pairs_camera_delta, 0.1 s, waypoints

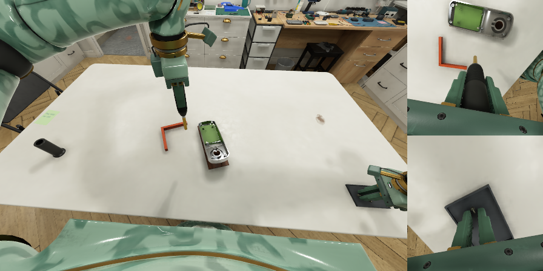R 589 219 496, -1 57 82, 31 -78 55, 11. L -65 -103 374, 0 56 83, 22 81 -55, 30. Base. Camera 1311, 0 -57 -82

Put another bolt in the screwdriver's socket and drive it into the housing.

R: position x=+0 y=+1 z=+1 rotation rx=+0.2 ry=+0.2 rz=+0.1 | L: position x=+0 y=+0 z=-1 rotation rx=-0.1 ry=-0.3 rz=+0.1 grip=-16 | base forward=+0 left=+0 turn_left=+0.0
